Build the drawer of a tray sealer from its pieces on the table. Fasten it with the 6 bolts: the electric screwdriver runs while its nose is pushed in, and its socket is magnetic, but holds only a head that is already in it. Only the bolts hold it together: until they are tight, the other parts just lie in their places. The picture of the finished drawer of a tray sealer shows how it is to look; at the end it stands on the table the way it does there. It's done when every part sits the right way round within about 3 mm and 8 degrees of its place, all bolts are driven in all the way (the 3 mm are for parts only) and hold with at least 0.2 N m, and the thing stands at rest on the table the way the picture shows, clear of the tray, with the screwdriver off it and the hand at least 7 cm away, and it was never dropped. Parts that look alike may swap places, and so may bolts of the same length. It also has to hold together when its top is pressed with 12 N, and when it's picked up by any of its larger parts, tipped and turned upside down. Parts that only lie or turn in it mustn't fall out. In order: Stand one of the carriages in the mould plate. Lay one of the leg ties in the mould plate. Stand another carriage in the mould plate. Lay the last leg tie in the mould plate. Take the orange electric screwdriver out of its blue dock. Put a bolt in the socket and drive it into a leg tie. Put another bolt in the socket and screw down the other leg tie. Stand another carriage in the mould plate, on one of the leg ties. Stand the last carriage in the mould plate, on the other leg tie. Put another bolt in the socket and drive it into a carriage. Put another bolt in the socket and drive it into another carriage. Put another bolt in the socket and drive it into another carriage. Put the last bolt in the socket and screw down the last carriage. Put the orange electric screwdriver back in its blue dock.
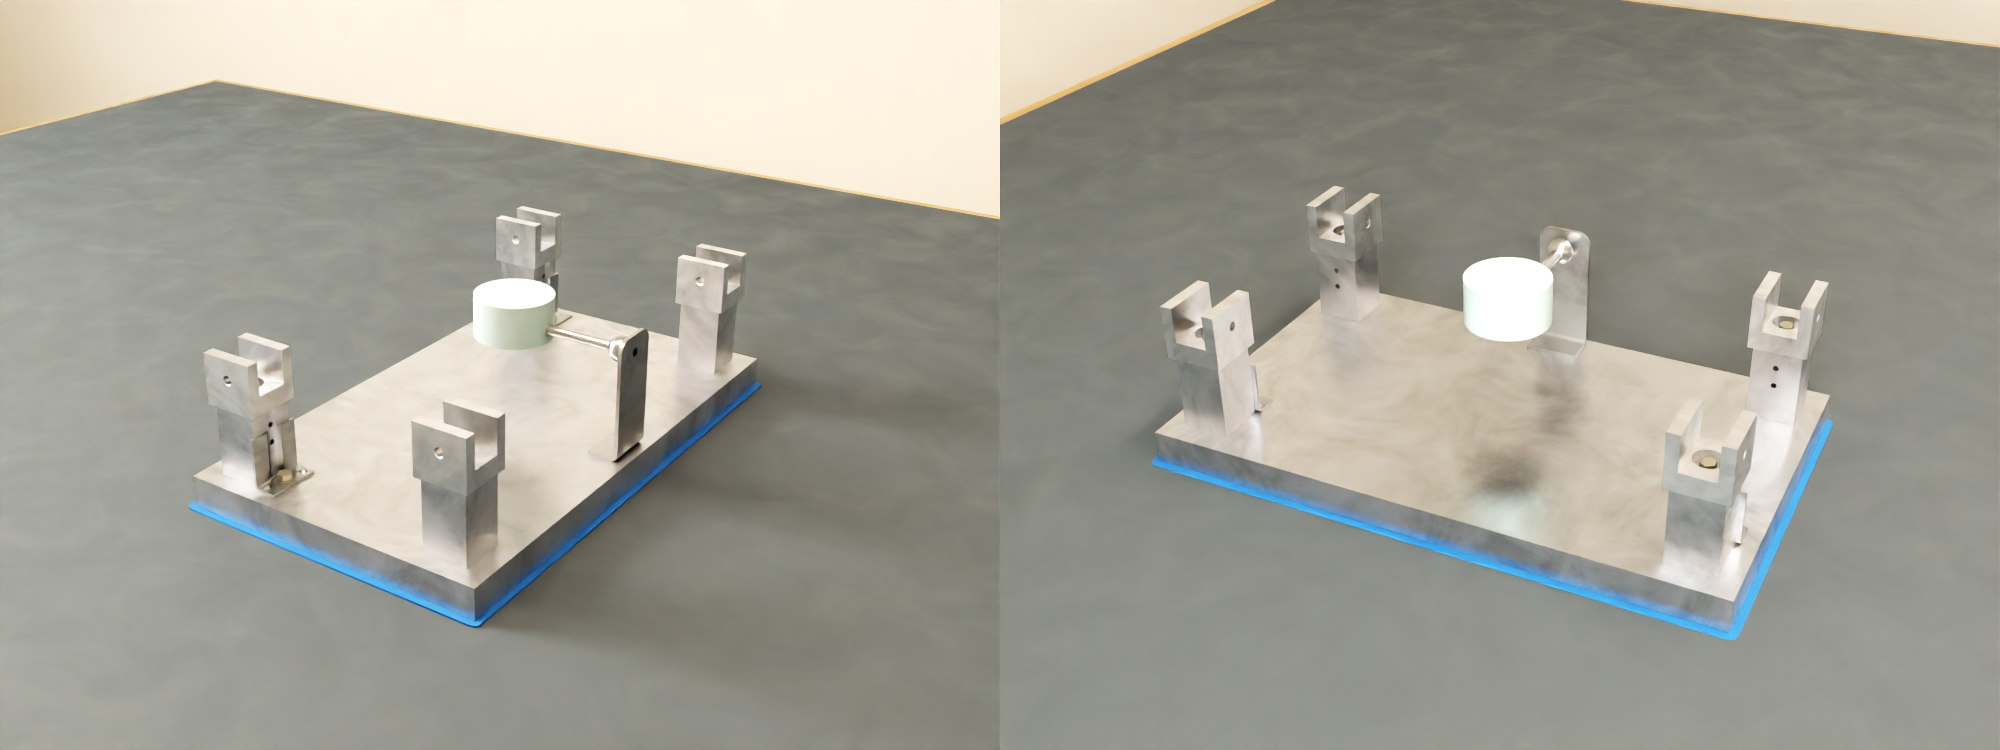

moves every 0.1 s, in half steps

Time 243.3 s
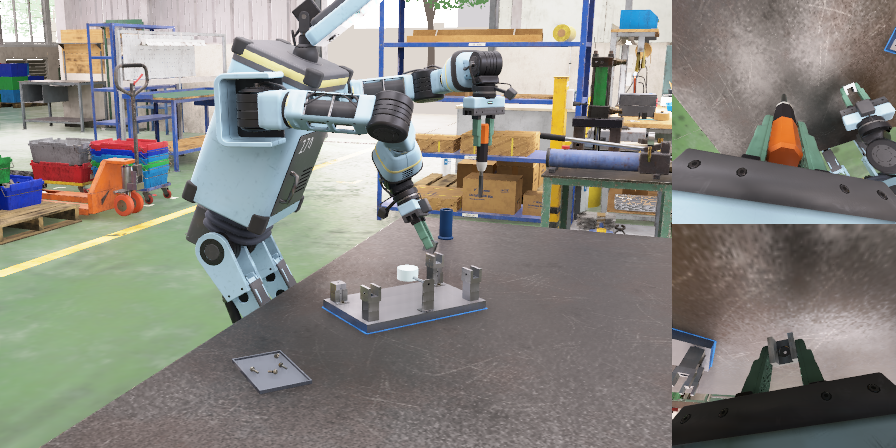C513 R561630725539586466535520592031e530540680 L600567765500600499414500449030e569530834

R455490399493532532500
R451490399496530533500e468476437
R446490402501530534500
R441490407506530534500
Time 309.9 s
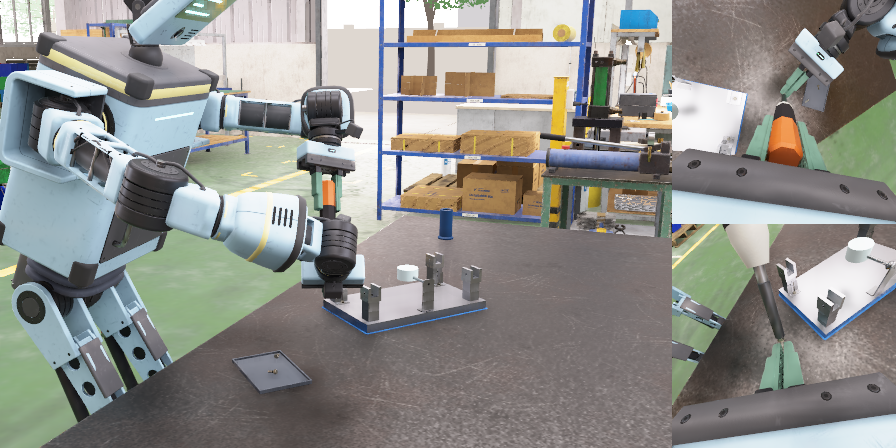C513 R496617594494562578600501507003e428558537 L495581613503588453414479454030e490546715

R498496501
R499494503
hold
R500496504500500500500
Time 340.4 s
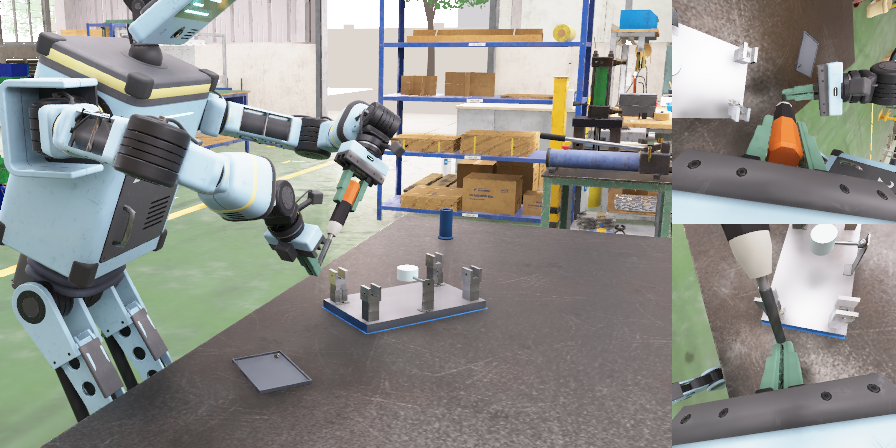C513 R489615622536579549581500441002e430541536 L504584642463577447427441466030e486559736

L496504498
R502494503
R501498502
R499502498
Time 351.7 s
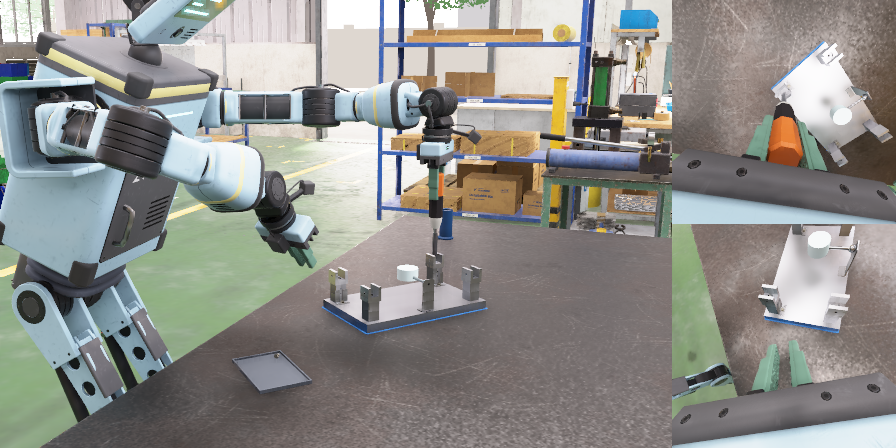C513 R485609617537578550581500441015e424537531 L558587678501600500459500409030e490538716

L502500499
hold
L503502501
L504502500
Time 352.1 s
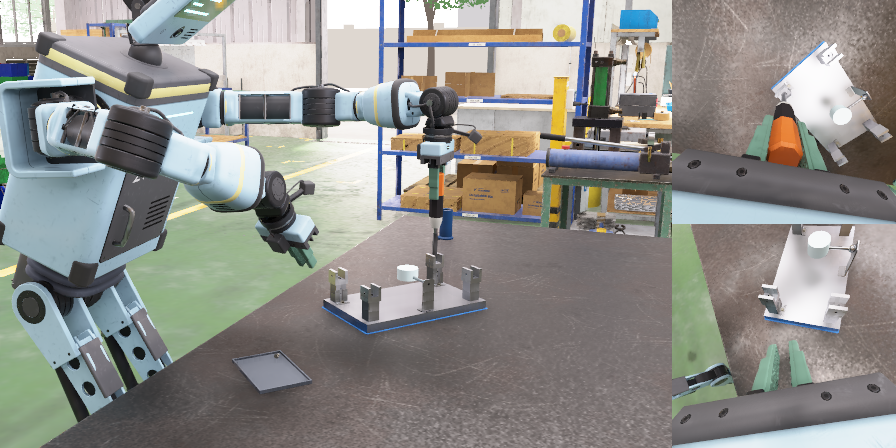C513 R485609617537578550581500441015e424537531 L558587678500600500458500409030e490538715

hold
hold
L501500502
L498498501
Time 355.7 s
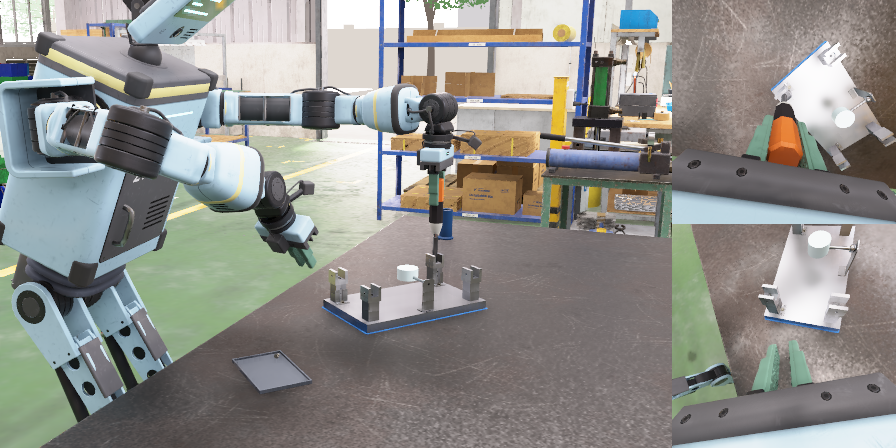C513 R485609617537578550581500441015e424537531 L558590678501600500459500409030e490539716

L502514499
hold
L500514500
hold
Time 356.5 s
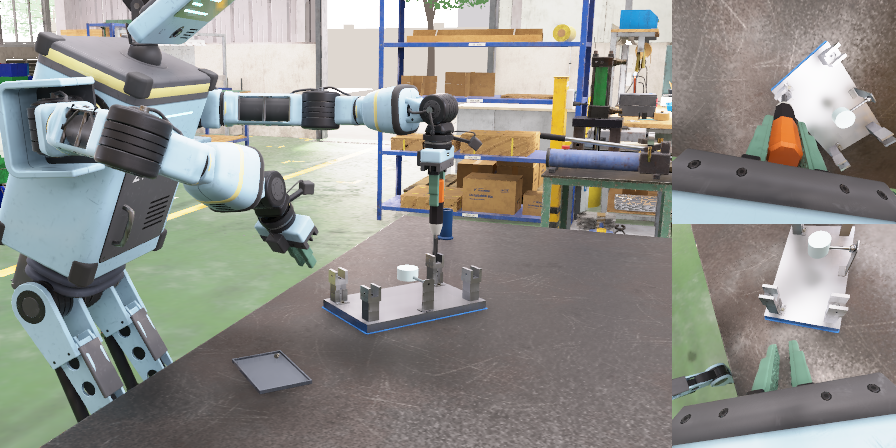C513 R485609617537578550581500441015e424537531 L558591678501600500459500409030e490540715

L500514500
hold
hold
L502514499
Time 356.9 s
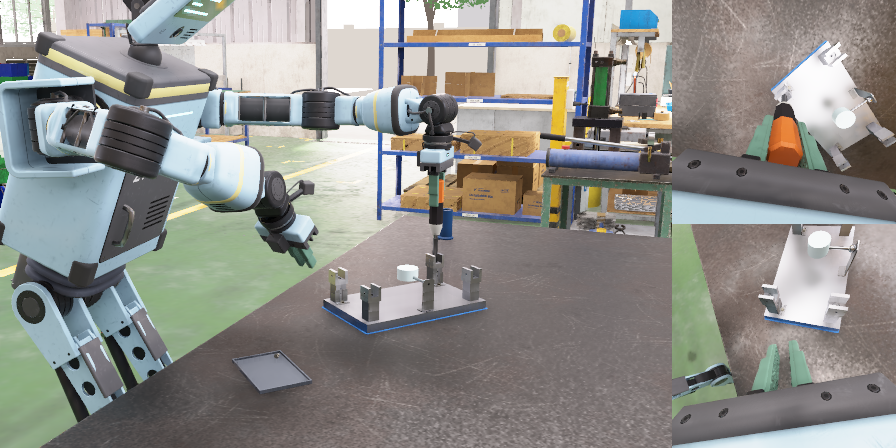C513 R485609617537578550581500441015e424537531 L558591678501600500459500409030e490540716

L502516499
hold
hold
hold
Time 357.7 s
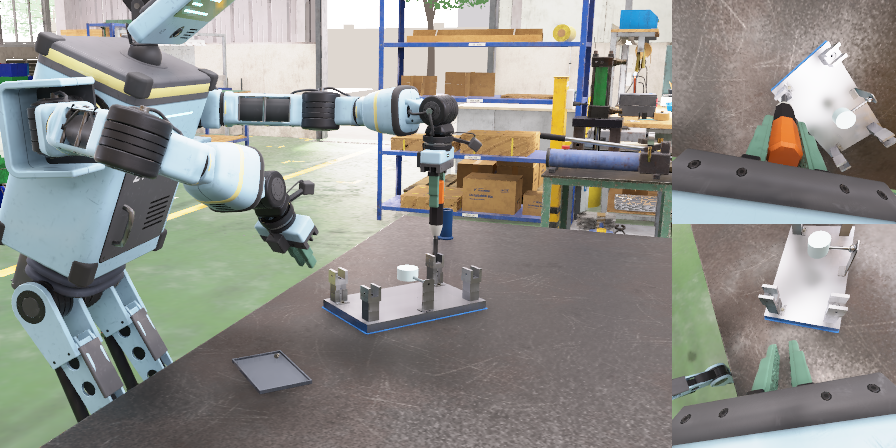C513 R485609617537578550581500441015e424537531 L558591678501600500459500409029e490540715

hold
L500516500
hold
hold
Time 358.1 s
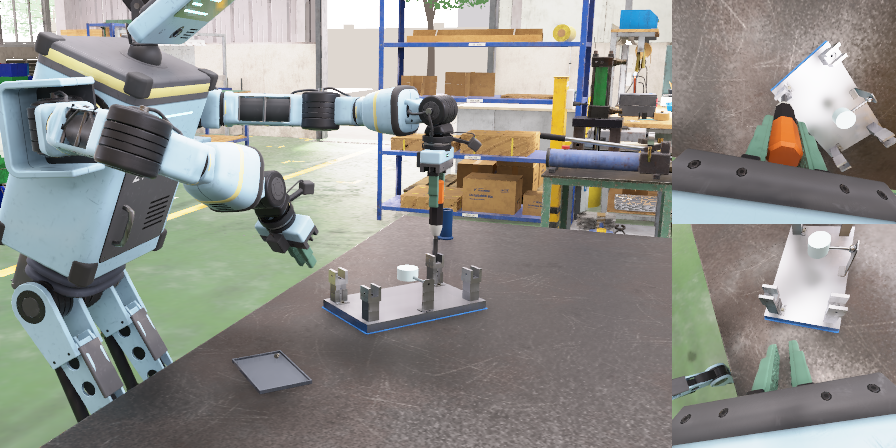C513 R485609617537578550581500441015e424537531 L558591678501600500459500409030e490540716

hold
hold
hold
hold
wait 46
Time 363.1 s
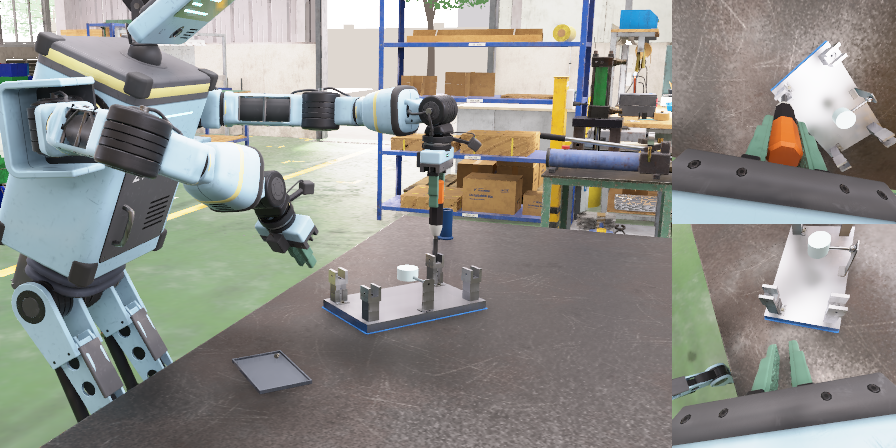C513 R485609617537578550581500441015e424537531 L558591678501600500459500409030e490540716

L502504499
L502488499
L500466500
L500444500
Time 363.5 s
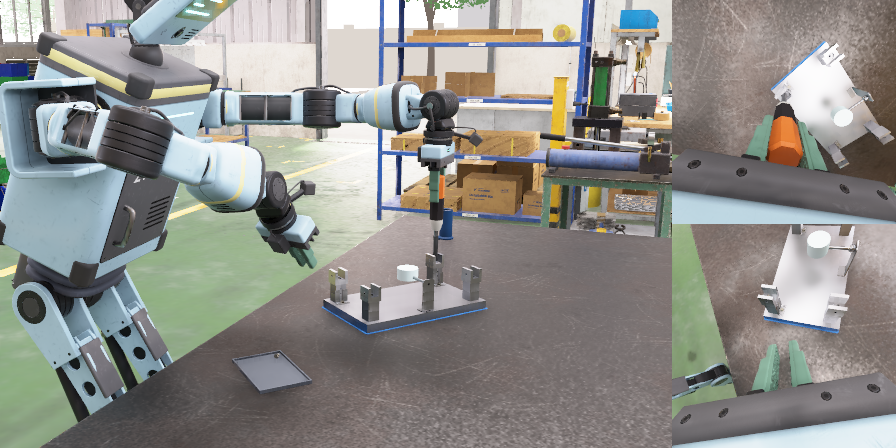C513 R486609617537578550581500441015e424537531 L558586678501600500459500409030e490538716

L500424500
L497422499
L499432498
L500450500
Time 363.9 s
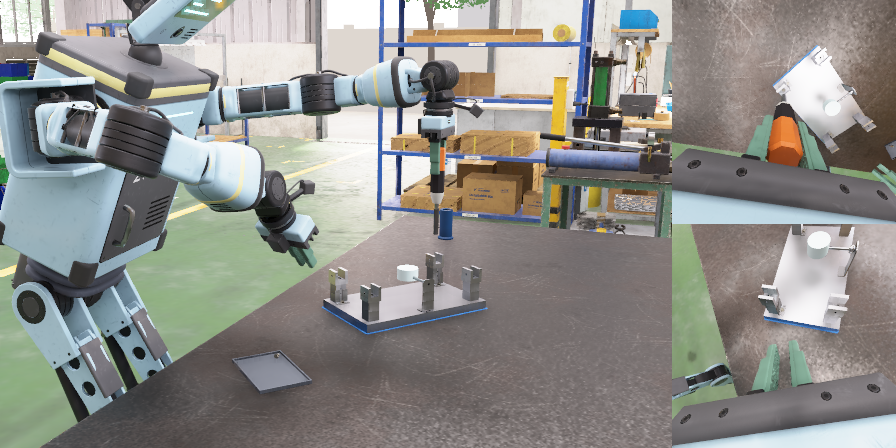C513 R486609617537578550581500441015e424537531 L558571677501600499458500409030e490530713

L498472501
hold
hold
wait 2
L500498500
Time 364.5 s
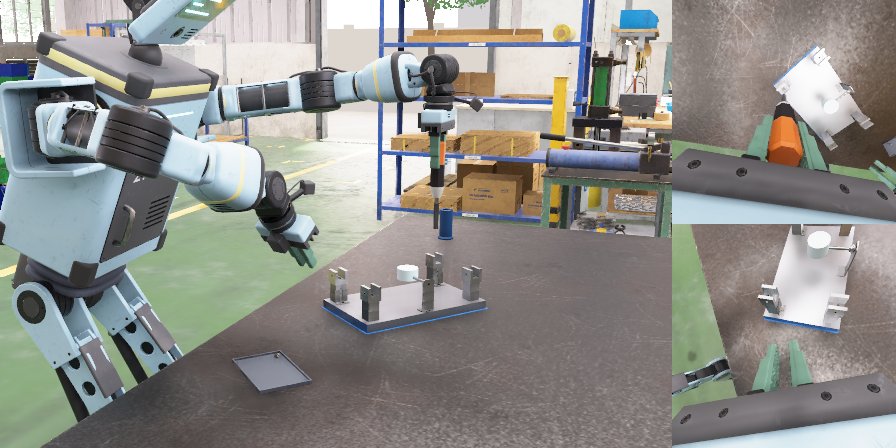C513 R486609617537578550581500441015e424537531 L558569678501600499459500409030e490528712

B502502500
B508507500
B516515500
L506504503 B523522500
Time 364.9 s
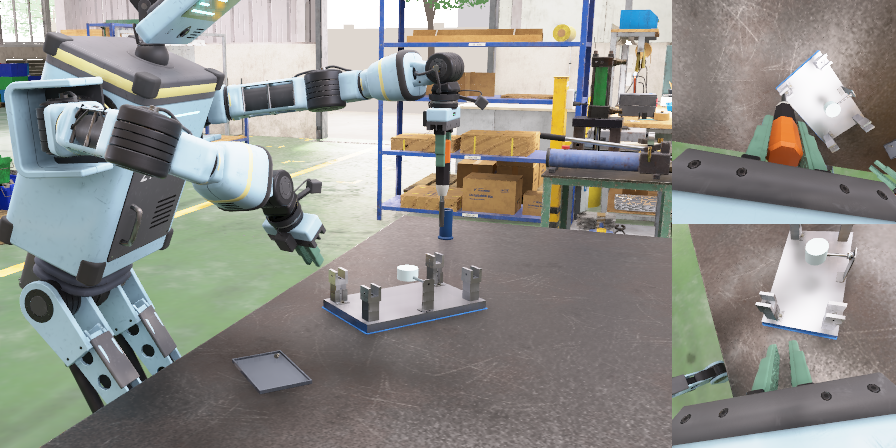C513 R491609620537578550581500441015e428537533 L563568680501600500458500409030e494528714

B529527500
B533530499
B535532499
B535532500
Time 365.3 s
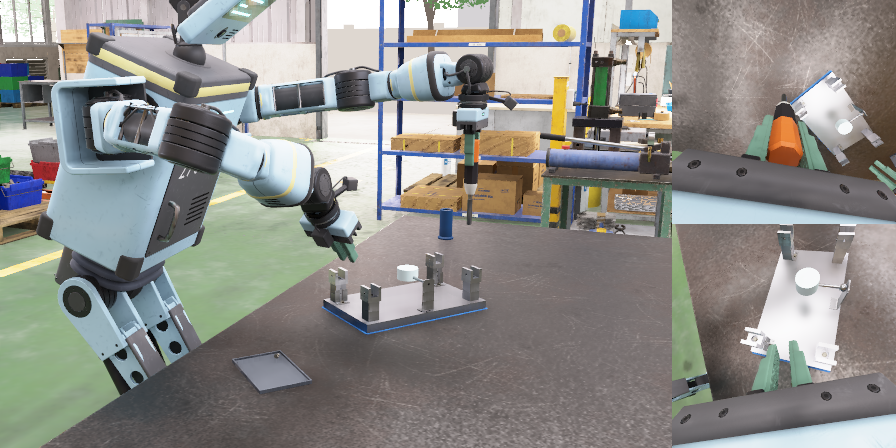C513 R509609629537578550581500441015e445537542 L581569689501600499458500409030e511528723

B533531500
B530528500
B525523500
B518517500
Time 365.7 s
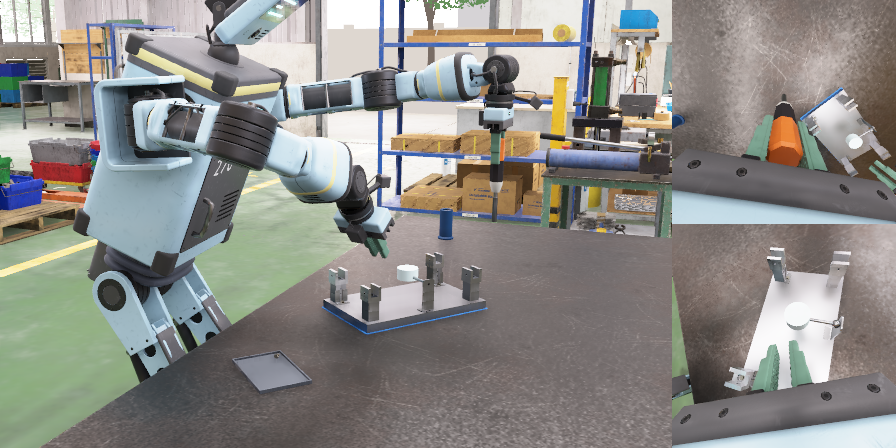C513 R525609637536578550581500441015e462537550 L597569697500600499458500409030e527528731

B511510499
hold
hold
hold
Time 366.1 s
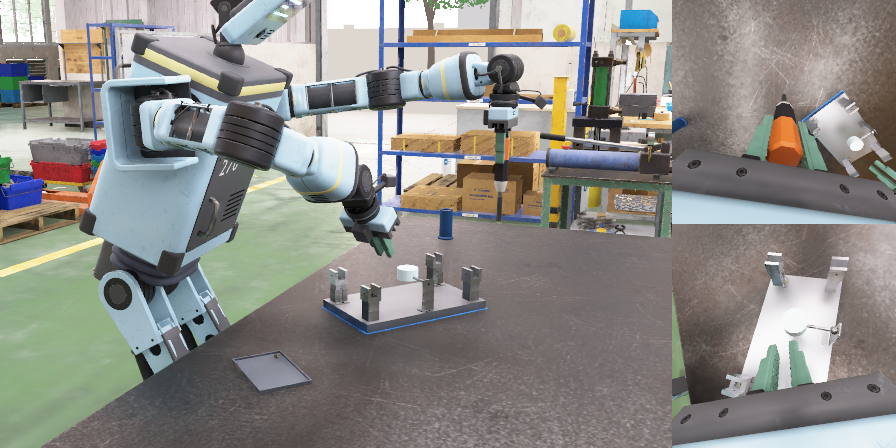C513 R526609637537578550581500441015e465537552 L599569698501600499458500409030e531528732

hold
hold
hold
hold
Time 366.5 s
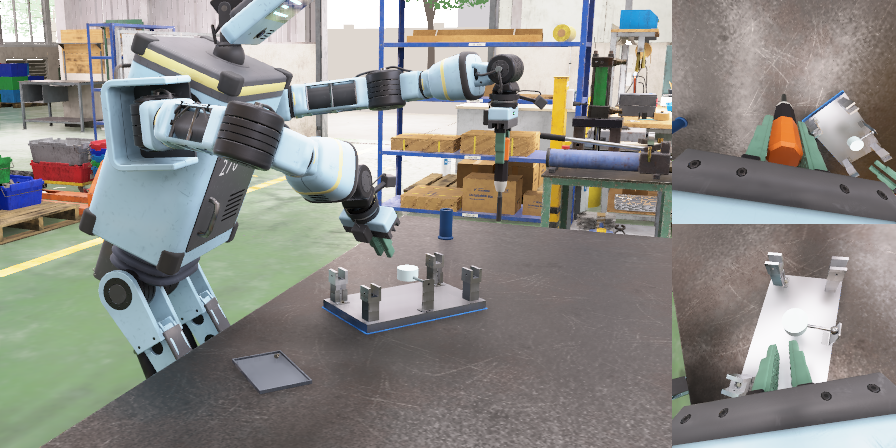C513 R526609638537578550581500441015e465537551 L599569698501600499458500409030e531528732

hold
hold
hold
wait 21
R493502492501508506500
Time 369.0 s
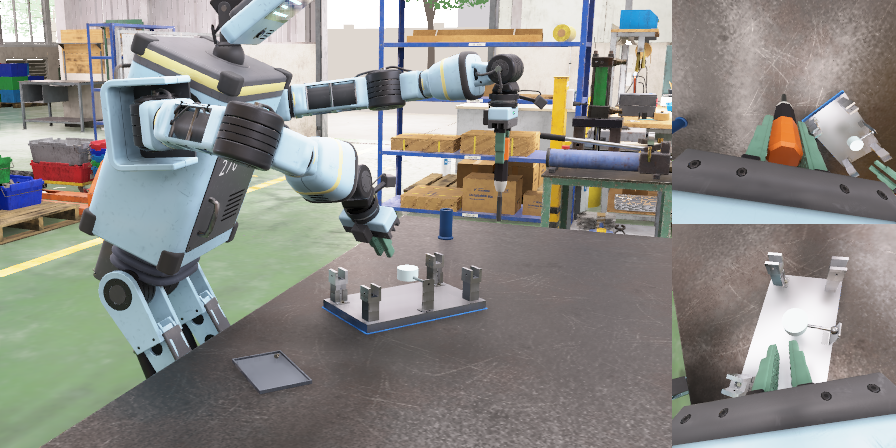C513 R526609637537578550580500440015e465537551 L599569698501600499458500409030e531528732

R482506481505520516500
R469512467508532526500
R459516457508544534500
R454518448508552537500e463502475
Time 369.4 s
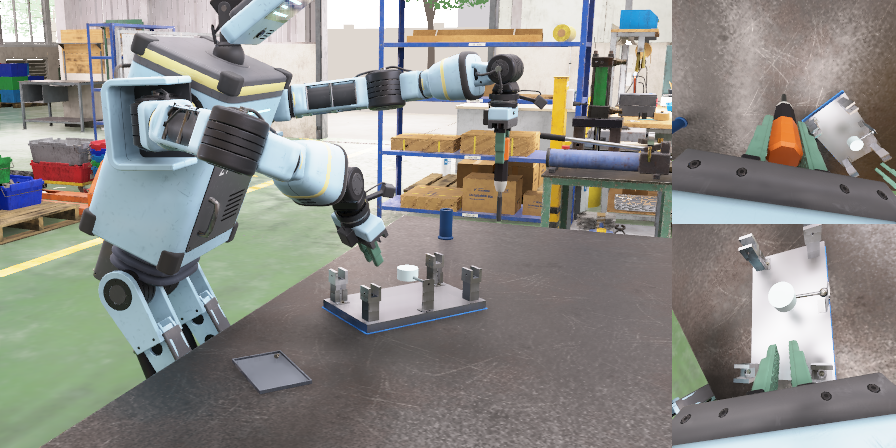C513 R519612629533583545558519421015e459538547 L599569698501600499458500409030e531528732

R451518447506556538500
R453520446506558538500
R455520447507558535500
R455522447506558534500e459500482
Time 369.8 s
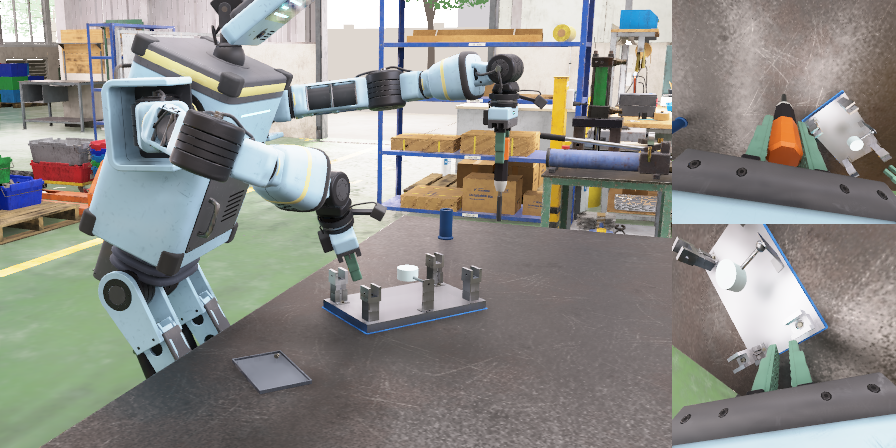C513 R509616617527589536512534407015e450540542 L599569698501600499458500409030e531528733

R454520445503560533500
R453520446502562531500
R450522446501562530500
R453518446500562528500
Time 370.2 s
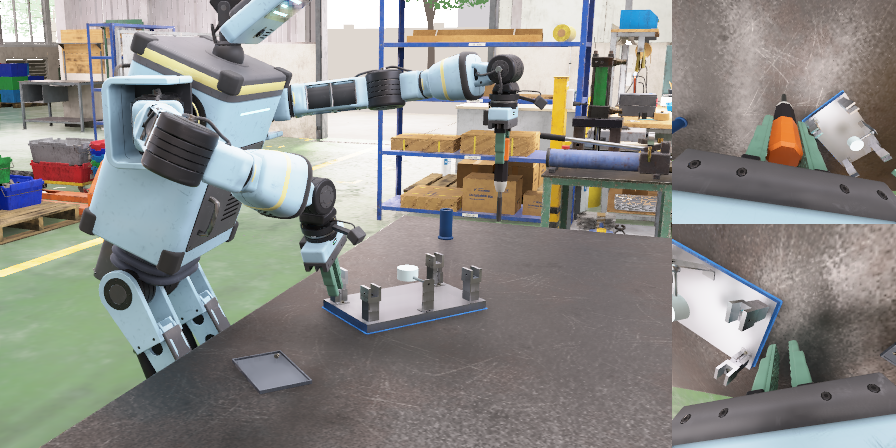C513 R498621605520594526460532414015e440541538 L599569698501600499458500409030e530528732

R454520448497562527500e463500489
R454520448496564525500
R454516448497566523500
R453518446496566521500
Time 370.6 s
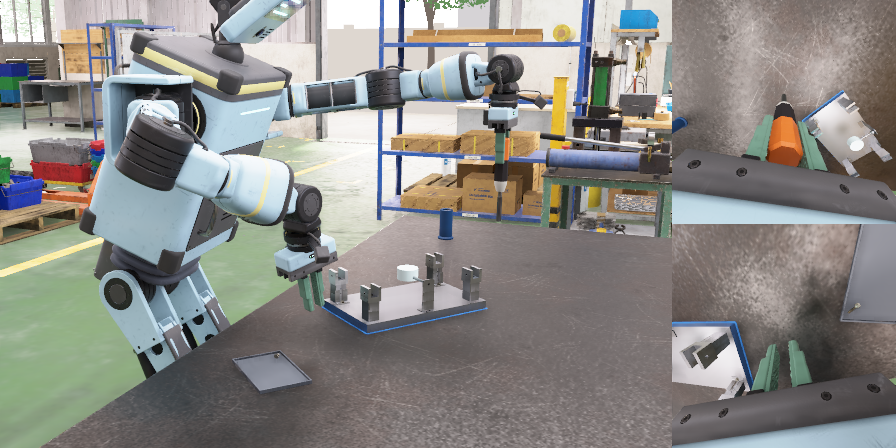C513 R488625593513598516419520445015e430541536 L599569698501600499458500409030e530528732

R453516446493564520500
R453516446492564518500e464498493
R454516448491566517500
R455522450490566515500
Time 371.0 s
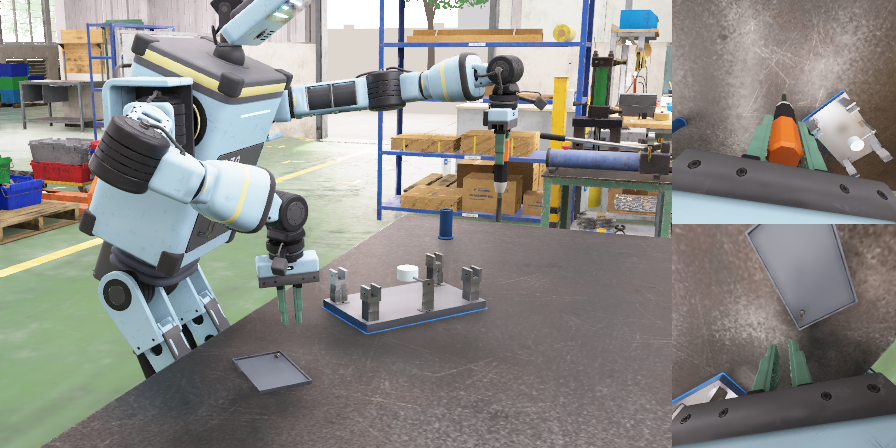C513 R478628582505600506401506490015e421542534 L599569698501600500458500409030e531529732

R456532452489562513500
R467542463492546509500
R484544481496524505500
R496532493498508501500
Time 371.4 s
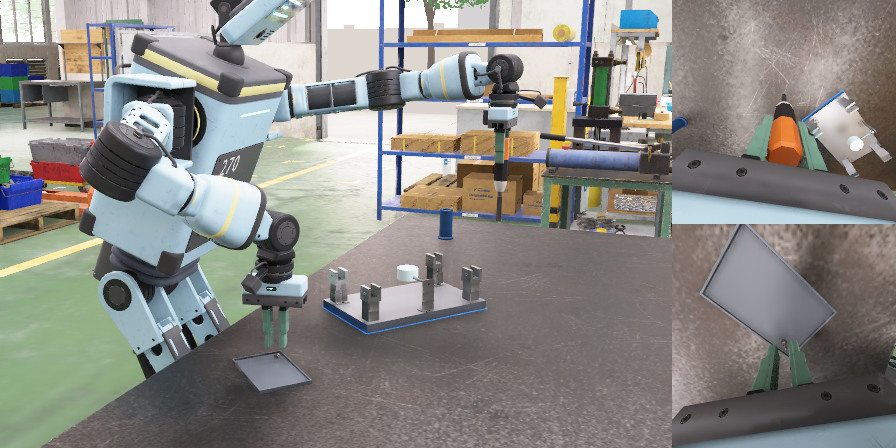C513 R472637575500600500402500519015e418545534 L599569698501600499458500409030e531528733

hold
hold
hold
hold
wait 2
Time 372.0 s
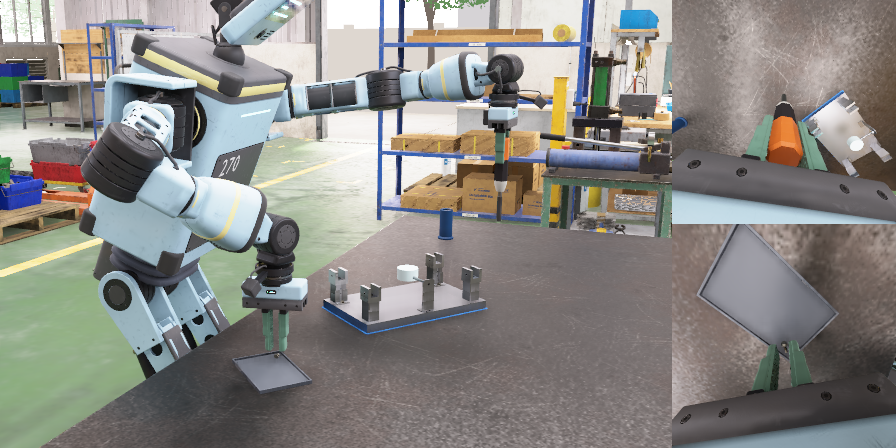C513 R472638575500600500402500519015e418545534 L599569698501600499458500409030e531528732

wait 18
R500504500
R500510500
R500512500
R500512500
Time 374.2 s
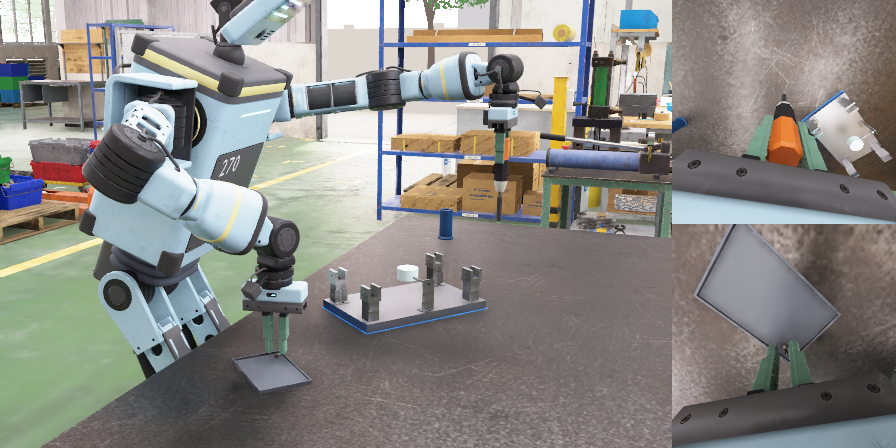C513 R472640575500600500402500519015e419546534 L599569698501600499458500409030e531528733

R498510501
R500506500
R500504500
R499504498
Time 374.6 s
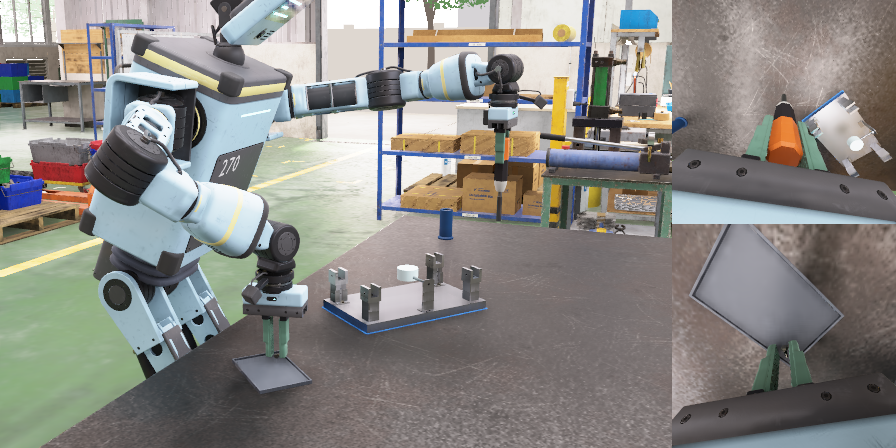C513 R472641575500600500402500519015e420546534 L599569698501600499458500409030e531528733

hold
hold
R500500500498500501492
hold
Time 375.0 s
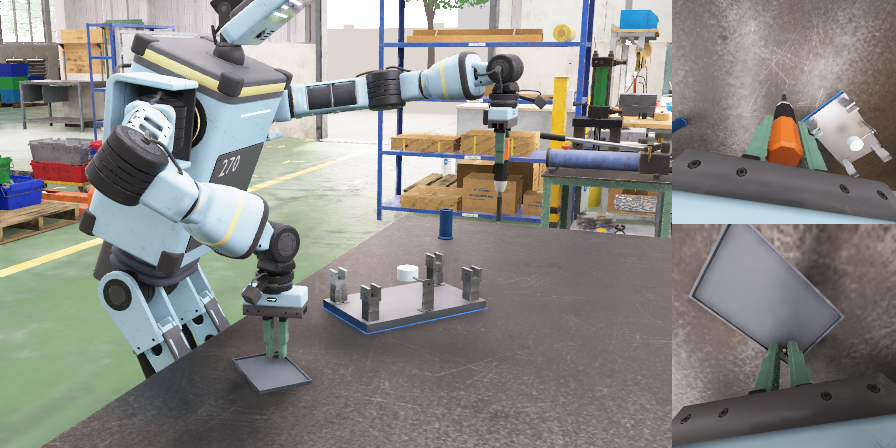C513 R472641575500600499402500519009e420546534 L599569698501600499458500409030e531528733

hold
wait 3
R499500498
R495500491
R492502486e487492498
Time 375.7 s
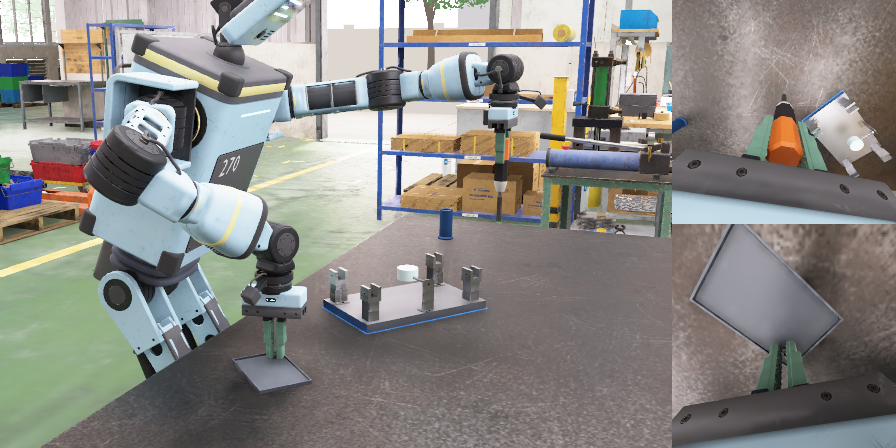C513 R471641574500600499402500519008e419546534 L599569698501600499458500409030e531528733

R490502483
R489502481
R489502481
R493502483
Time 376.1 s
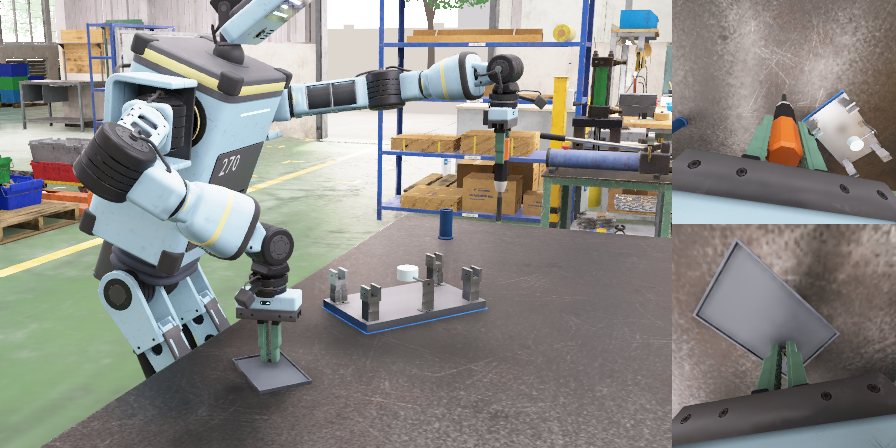C513 R469641570500600499402500519008e416545534 L599569698501600499458500409030e531528732

R497502490
R498502497500500500507
hold
R500500500
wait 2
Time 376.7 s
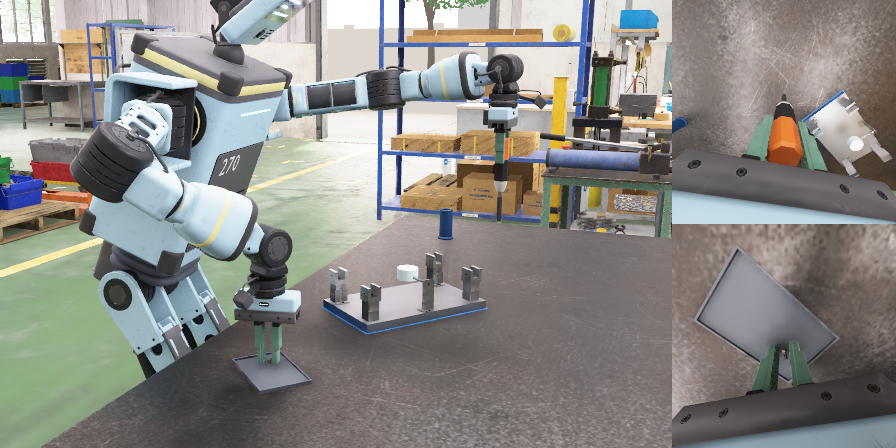C513 R469642569500600499402500519015e415545534 L599569698501600499458500409030e531528732

hold
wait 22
R501500506
R502500511500500500503
R503502512500498500500
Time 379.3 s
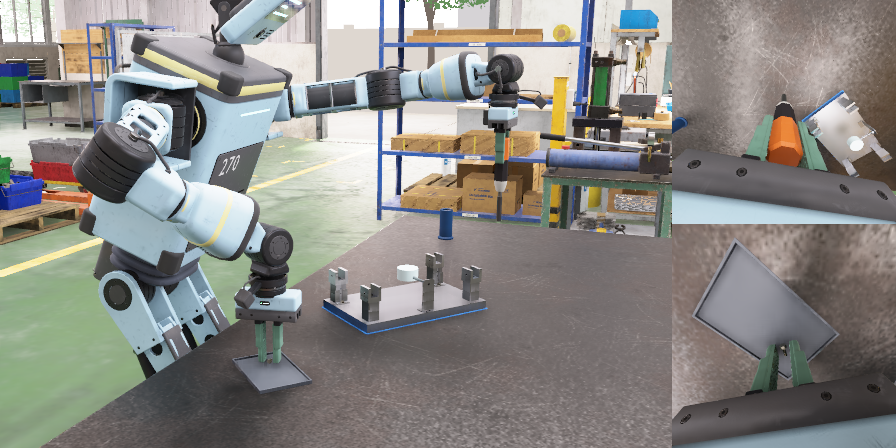C513 R469642570500600499402500519018e415545534 L599569698501600499458500409030e531528732

R503502512
R503504512502500499496
R502504511
R501502506
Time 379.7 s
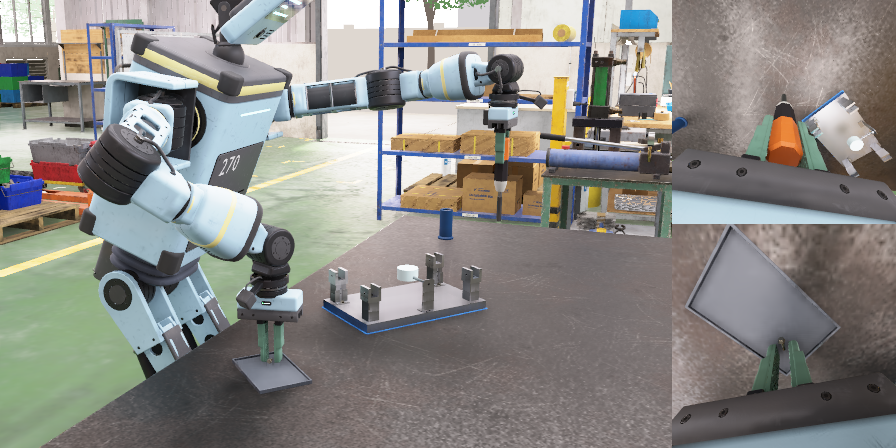C513 R470642573500600500402500518014e417546534 L599569698501600499458500409030e531528732

hold
hold
R499502498500498500486
hold
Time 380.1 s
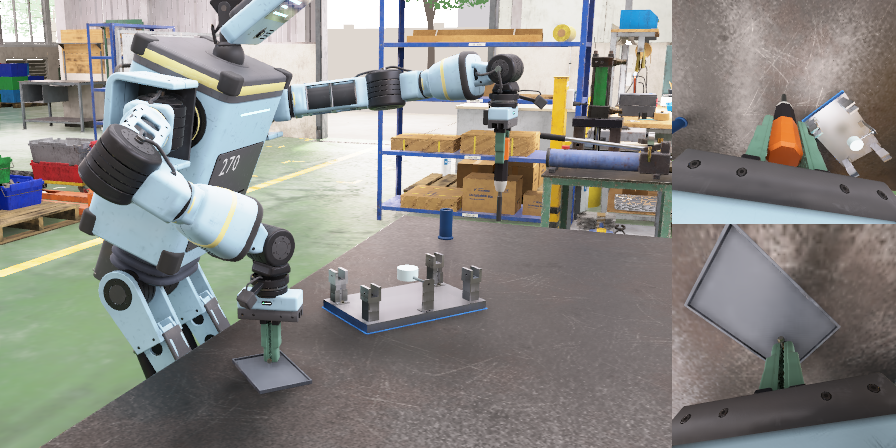C513 R470642573500600500402500517003e418546534 L599569698501600499458500409030e531528732

hold
hold
hold
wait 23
R501488502500498500500
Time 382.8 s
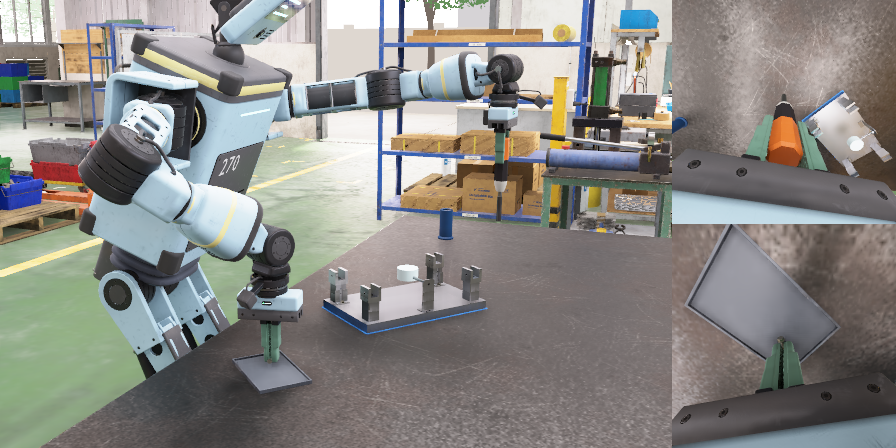C513 R470642573500600500401500517003e418546534 L599569698501600499458500409030e531528732

R505468504502494499500
R516458516504478495500
R532460535507456492500e516486500
R544468548510442490500
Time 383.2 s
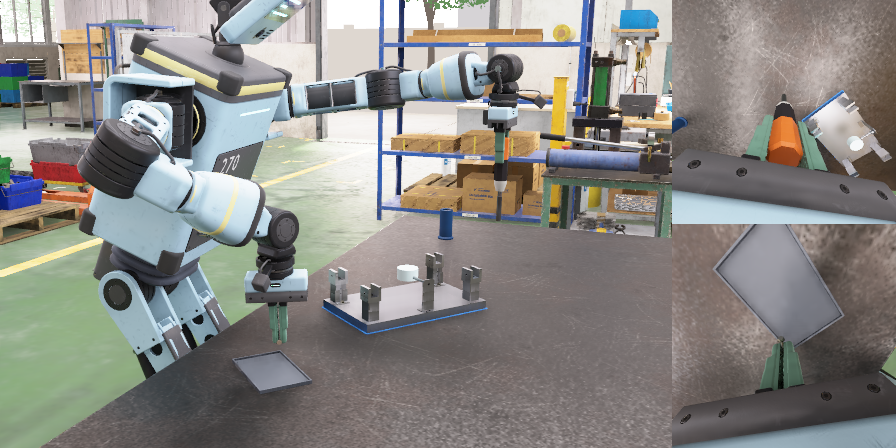C513 R475634578504600504400505494003e417544534 L599569698501600499458500409030e531528732

R552476553511436487500
R551480556509434483500
R549478557508434482500e547494505
R546478559507434480500
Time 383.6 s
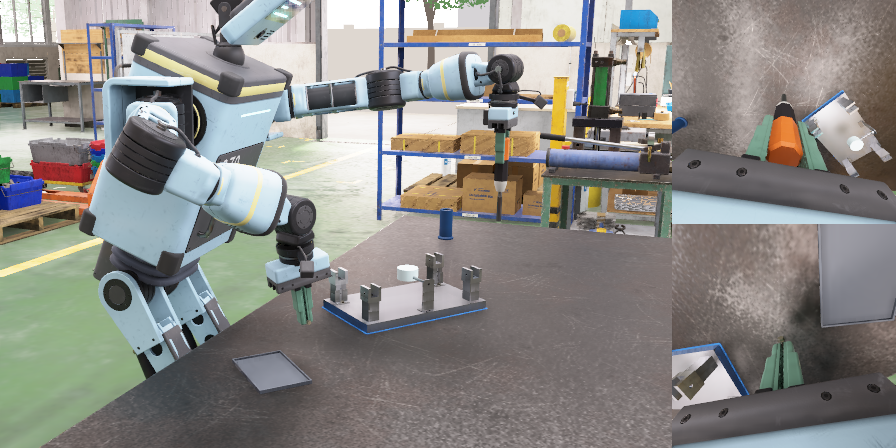C513 R486629591511598515417517447003e427543535 L599569698501600500458500409030e531528732

R543476558506434478500
R541474559505436476500 L490494494497500502500
R538476561502436476500e542490513 L469500486491500505500
R536476562501436474500 L444500475487500510500
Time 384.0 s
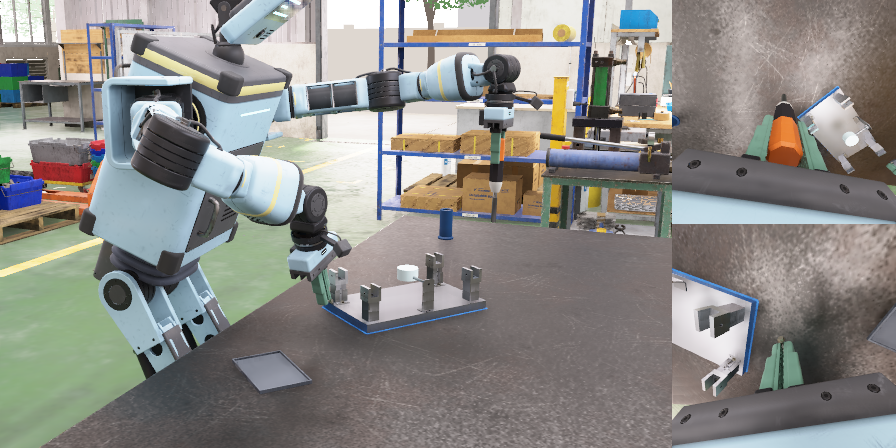C513 R495623604519595525457531415003e436541537 L594569695498600495458495409030e531529736

R534478563500438472500 L421498467480500514500
R528484565500438472500e542498513 L404506463478500518500
R533478564500438468500 L402500462476500519500
R533476564497440467500 L402500462476500519500
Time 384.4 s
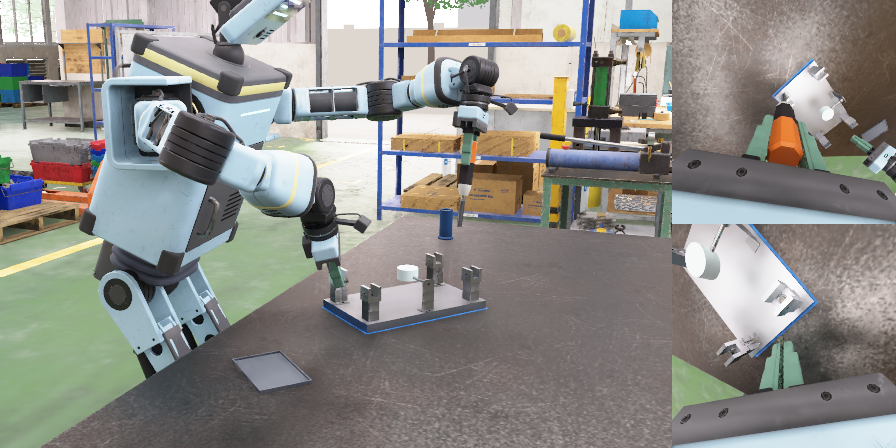C513 R502619618526590535508534406003e446540540 L574570687486597479460475412030e530536751

R531474565496442465500e544490521 L401500460476500519500
R531474565495442464500 L400502459476500519500
R529474566494442462500 L400502459476500519500
R528476565492446463500 L401502458476500519500
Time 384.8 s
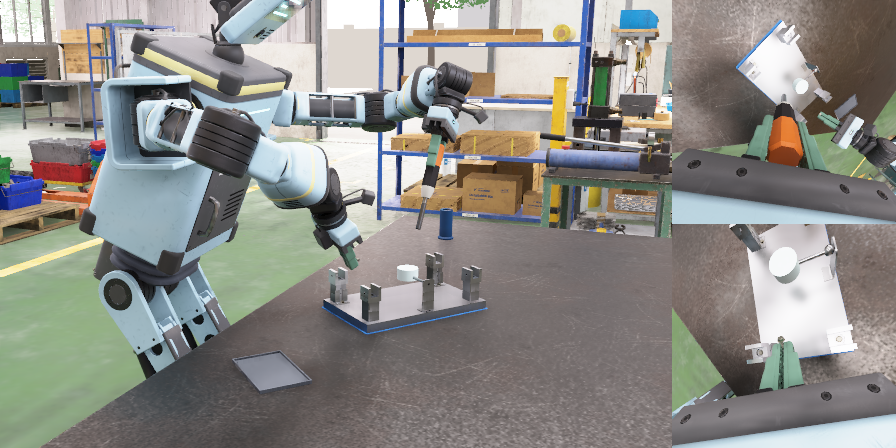C513 R509613633532584544556520420003e456539545 L552570678475589462465455418030e528544761

R526476561492448463500e543488526 L403500461476500519500
R521478552493456465500 L409504463476500519500
R515484538494468473500 L417508460480500517500
R507490524496480486500 L434514462486500512500
